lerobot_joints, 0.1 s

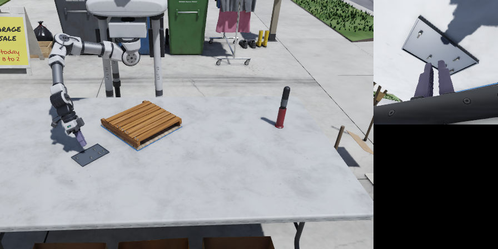R joints 71 110 -115 94 -44 46 84, 773 -181 822, 27 39 -88, -95 -2 -30, 10. Torso joints 568. Base. Camera 2018 202 1727, -84 6 -54, 6 100 2
{"j1.pos": 71.2, "j2.pos": 109.7, "j3.pos": -114.6, "j4.pos": 93.7, "j5.pos": -44.2, "j6.pos": 46.5, "j7.pos": 84.2, "grip.pos": 9, "t1.pos": 568.0, "forward.pos": 0.0, "left.pos": 0.0, "turn_left.pos": 0.0}

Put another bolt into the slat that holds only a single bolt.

{"j1.pos": 70.3, "j2.pos": 111.3, "j3.pos": -118.5, "j4.pos": 93.0, "j5.pos": -39.7, "j6.pos": 40.3, "j7.pos": 100.3, "grip.pos": 9, "t1.pos": 568.1, "forward.pos": 0.0, "left.pos": 0.2, "turn_left.pos": 0.0}
